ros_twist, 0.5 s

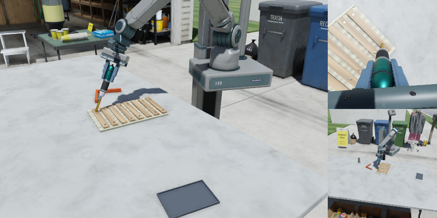R 169 -584 157, 22 -42 -88, -39 -87 31, 30. Base. Camera 1304 -560 556, -88 17 -44, 20 98 0

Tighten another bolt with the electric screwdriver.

twist: {linear: {x: 0.009, y: -0.014, z: 0.040}, angular: {x: 0.22, y: 0.09, z: -0.02}}
gripper: {position: 0.000}
cmd_vel: {linear: {x: 0.000, y: 0.000}, angular: {z: 0.000}}
